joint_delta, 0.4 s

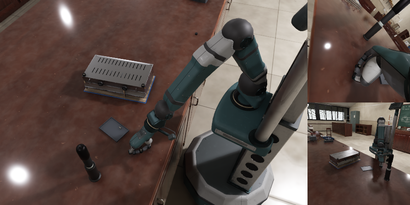R joints -57 23 119 1 0, 338 452 -4, 0 0 -100, 55 84 0, 4, tips 18 33 106, 18 60 107, 6 44 68. Torso joints 439. Base. Camera 13 847 944, 34 -53 -78, -84 -53 -1

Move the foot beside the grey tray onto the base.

R500493497511500498t500502499i501498499m500500501 B500500500
